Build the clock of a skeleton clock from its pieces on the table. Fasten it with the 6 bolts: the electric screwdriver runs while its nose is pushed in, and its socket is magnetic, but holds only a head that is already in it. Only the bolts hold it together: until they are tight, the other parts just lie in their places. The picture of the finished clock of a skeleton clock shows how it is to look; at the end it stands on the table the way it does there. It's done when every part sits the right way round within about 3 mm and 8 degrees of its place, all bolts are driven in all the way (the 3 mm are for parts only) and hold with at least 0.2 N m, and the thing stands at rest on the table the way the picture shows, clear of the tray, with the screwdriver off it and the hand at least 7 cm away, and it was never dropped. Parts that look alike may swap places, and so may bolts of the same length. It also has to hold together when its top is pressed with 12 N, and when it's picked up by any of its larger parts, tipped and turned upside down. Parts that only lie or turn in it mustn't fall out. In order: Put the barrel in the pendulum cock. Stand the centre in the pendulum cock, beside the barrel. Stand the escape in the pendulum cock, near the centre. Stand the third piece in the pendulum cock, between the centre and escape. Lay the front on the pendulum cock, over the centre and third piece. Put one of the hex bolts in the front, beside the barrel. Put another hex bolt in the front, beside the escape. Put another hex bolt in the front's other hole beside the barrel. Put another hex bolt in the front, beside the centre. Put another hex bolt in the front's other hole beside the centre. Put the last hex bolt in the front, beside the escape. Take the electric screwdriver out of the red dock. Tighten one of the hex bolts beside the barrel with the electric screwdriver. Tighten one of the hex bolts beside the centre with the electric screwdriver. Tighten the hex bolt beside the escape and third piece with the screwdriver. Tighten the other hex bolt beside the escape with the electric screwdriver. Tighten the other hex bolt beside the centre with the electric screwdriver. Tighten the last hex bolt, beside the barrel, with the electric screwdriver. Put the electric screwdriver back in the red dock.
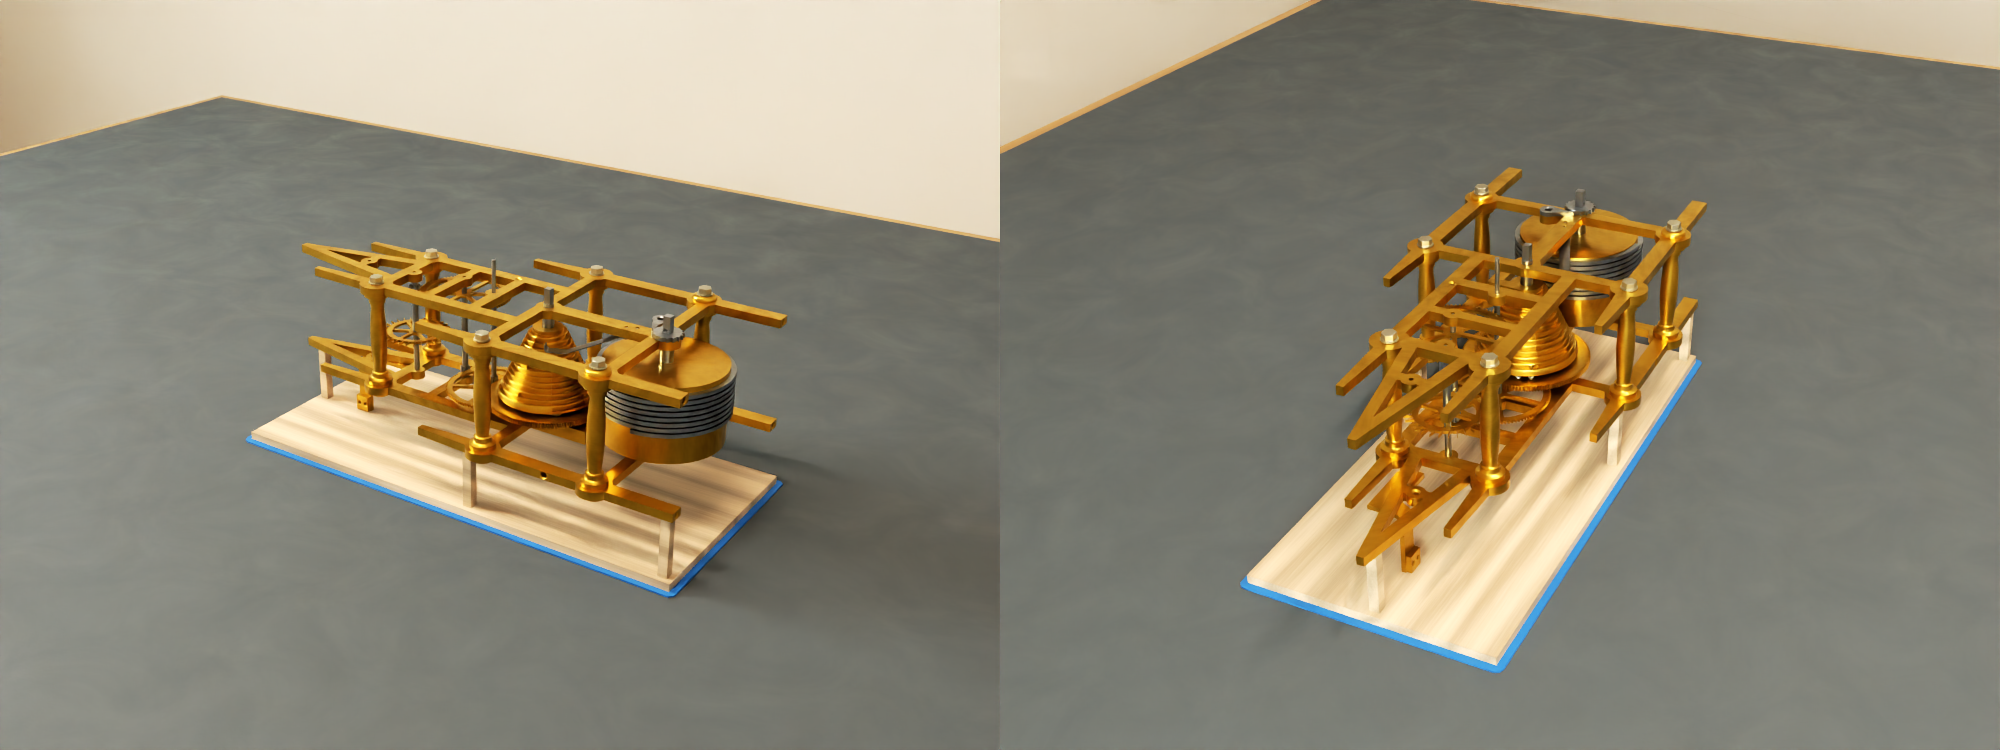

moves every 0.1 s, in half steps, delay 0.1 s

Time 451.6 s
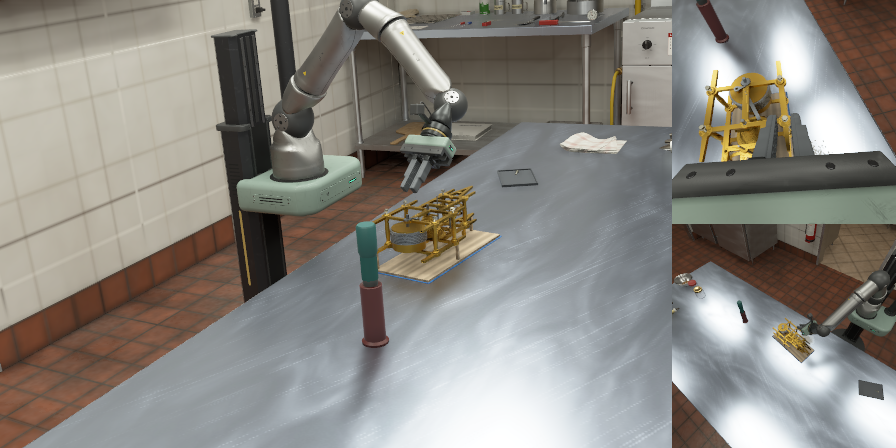C518 R530629698450564441425502566015e511541790

R503480503
hold
hold
hold
hold
hold
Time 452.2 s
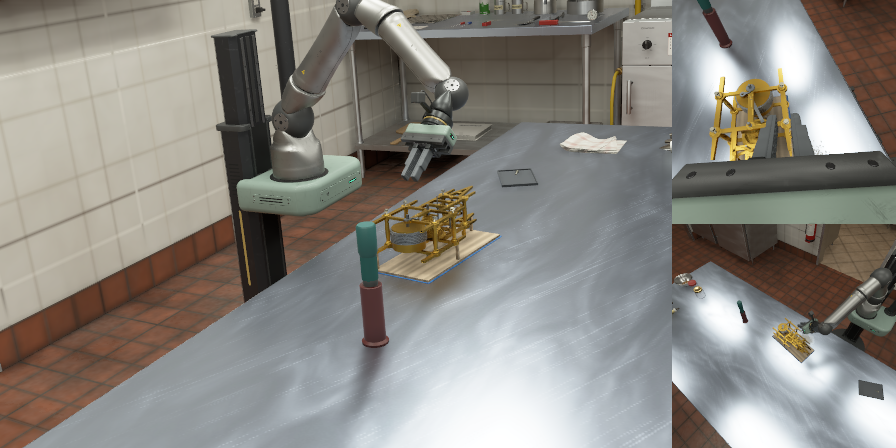C518 R530627699450563441425502566015e510540791

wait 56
R503500501499500498497
R508500510499504496500
R515502526496508493500
R529506547491512486500
R539510565487516479500
